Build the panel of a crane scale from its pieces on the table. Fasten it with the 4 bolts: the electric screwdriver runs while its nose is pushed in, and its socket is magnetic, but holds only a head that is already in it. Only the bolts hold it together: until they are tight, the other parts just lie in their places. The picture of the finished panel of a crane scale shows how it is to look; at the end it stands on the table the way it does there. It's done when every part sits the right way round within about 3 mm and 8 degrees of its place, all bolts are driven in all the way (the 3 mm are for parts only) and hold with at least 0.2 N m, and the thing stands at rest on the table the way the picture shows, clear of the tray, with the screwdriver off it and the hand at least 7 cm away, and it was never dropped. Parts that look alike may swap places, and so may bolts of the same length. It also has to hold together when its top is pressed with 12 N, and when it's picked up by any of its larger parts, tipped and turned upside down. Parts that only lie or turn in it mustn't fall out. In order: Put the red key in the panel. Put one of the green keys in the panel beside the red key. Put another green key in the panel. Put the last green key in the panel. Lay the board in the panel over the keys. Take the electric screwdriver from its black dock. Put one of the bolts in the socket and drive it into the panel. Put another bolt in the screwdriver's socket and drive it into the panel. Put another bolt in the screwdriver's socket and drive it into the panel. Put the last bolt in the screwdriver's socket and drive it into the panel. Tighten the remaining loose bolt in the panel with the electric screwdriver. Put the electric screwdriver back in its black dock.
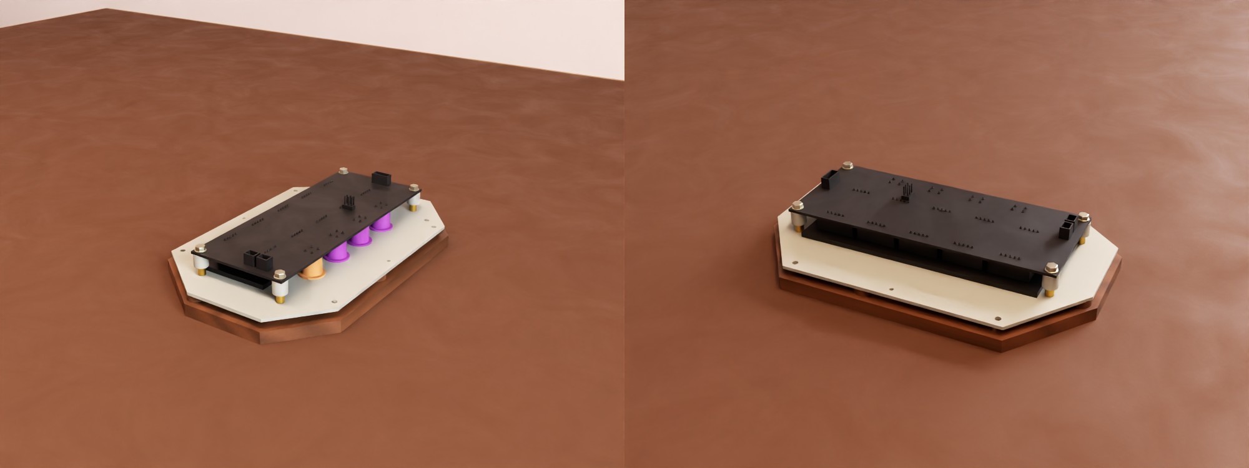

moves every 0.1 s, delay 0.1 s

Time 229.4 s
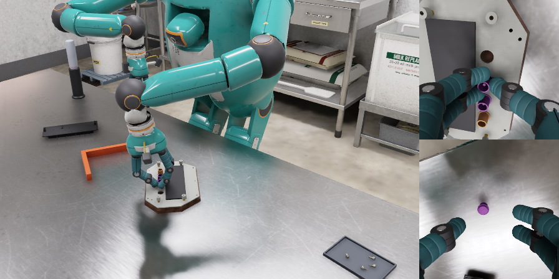C528 R441634573500600501555501416047t500467645i512531647m488531647e379577614 L466644470515598509402516490000t500508645i512493646m488488647e528571481

hold
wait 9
Lt500498500i500501500
Lt500499500m500502499
Lt500501500i500499500m500499500
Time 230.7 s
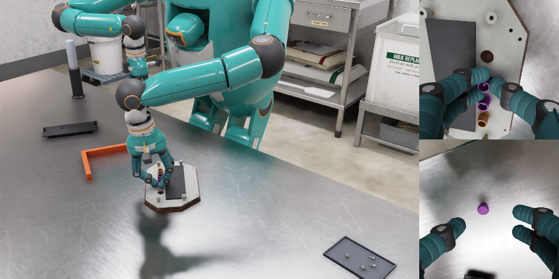C528 R441634573500600500555501416047t500467645i512531647m488531647e379577614 L466644470515598509402516490001t500508645i512493647m488488647e528571481

Lt500502500i500498500m500498500
Lt500504500i500497500m500497500
Li500497500
hold
